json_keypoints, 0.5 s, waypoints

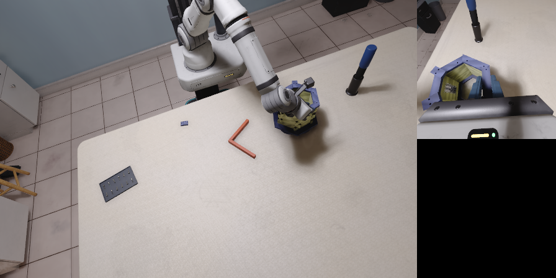R 560 317 147, -18 66 -72, 97 26 -1, 19. Base. Camera 1062 -42 937, -53 -2 -85, 23 96 -17
{"arm": {"points": [581.9, 237.6, 233.9, 541.0, 312.3, 147.1, 579.0, 322.5, 146.8]}, "base": [0.0, 0.0, 0.000]}

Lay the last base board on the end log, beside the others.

{"arm": {"points": [580.6, 235.6, 227.6, 543.7, 311.3, 140.7, 573.9, 319.4, 140.5]}}
